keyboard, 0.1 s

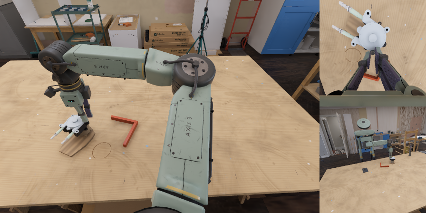R -286 439 413, -5 100 4, -14 -5 99, 11. Base. Camera 553, 0 68 73, 100 0 0

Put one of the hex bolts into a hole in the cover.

> d1 j1 x11
